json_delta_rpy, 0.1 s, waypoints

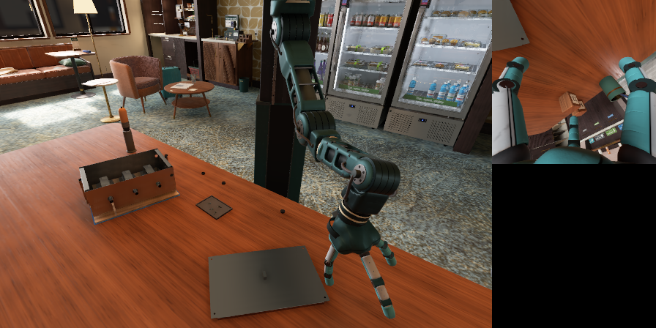R 624 198 120, 27 40 -88, 27 84 46, 148, tips 0 -84 153, 73 42 153, -73 42 153. Base. Camera 1019 -18 616, -86 -11 -50, -13 99 1

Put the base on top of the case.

{"arm": {"position": {"x": -16.2, "y": -109.2, "z": -17.9}, "rotation": {"roll": -12.6, "pitch": 2.2, "yaw": 18.6}, "thumb": {"thumb_x": 0.0, "thumb_y": 0.1, "thumb_z": 0.0}, "index": {"index_x": -0.1, "index_y": 0.0, "index_z": 0.0}, "middle": {"middle_x": 0.1, "middle_y": 0.0, "middle_z": 0.0}}}
